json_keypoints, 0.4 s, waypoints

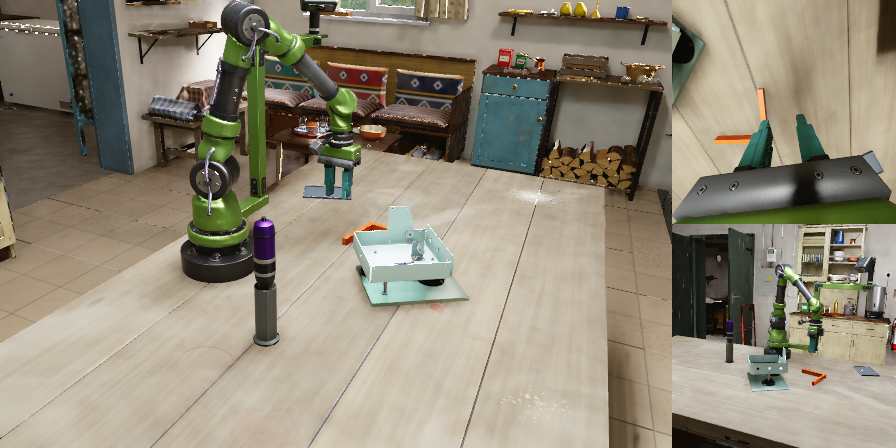R 170 267 881, 1 0 -100, -100 6 -1, 35. Camera 668 -895 1361, -36 84 -41, 91 41 4
{"arm": {"points": [169.2, 267.5, 1000.9, 197.2, 265.7, 881.0, 142.4, 269.0, 880.7]}}

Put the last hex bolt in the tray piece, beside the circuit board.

{"arm": {"points": [129.5, 354.7, 975.9, 157.1, 365.4, 856.0, 102.8, 345.3, 855.7]}}
